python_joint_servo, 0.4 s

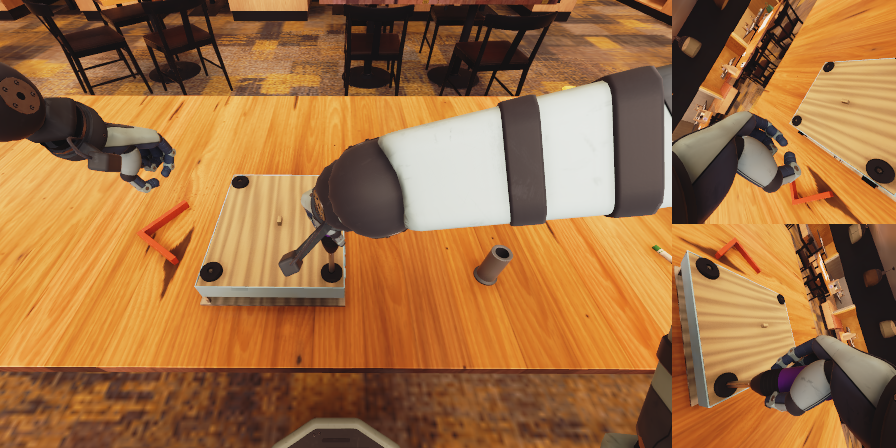R joints 149 8 66 119 53 -5 -11, 423 14 188, 10 -17 -98, 87 50 0, 21, tips 4 12 104, 19 47 105, 1 45 105, -11 40 102. L joints 170 -6 -32 114 -39 -24 -15, 470 269 251, 0 0 -100, -96 26 0, 4, tips 14 -28 90, 15 -52 92, 6 -37 62, -8 -34 55. Torso joints 588. Base. Head 0 50. Camera 128 0 558, 64 0 -77, 0 -100 0
right.servo_j([2.594, 0.140, 1.145, 2.077, 0.921, -0.093, -0.186])
right.gripper.move(0.021)
right.move_thumb(0.004, 0.012, 0.104)
right.move_index(0.019, 0.047, 0.105)
right.move_middle(0.001, 0.045, 0.105)
right.move_ring(-0.011, 0.040, 0.102)
left.servo_j([2.960, -0.105, -0.553, 1.986, -0.675, -0.421, -0.267])
left.gripper.move(0.004)
left.move_thumb(0.014, -0.028, 0.090)
left.move_index(0.015, -0.052, 0.092)
left.move_middle(0.006, -0.037, 0.062)
left.move_ring(-0.008, -0.034, 0.055)
torso.move(0.588)
base.move(0.000, 0.000, 0.000)
head.move(-0.001, 0.872)

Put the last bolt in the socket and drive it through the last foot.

right.servo_j([2.580, 0.136, 1.135, 2.092, 0.915, -0.069, -0.177])
right.gripper.move(0.007)
right.move_thumb(0.015, 0.052, 0.090)
right.move_index(0.017, 0.025, 0.094)
right.move_middle(0.004, 0.034, 0.099)
left.servo_j([2.957, -0.104, -0.552, 1.981, -0.675, -0.424, -0.265])
left.move_thumb(0.014, -0.027, 0.090)
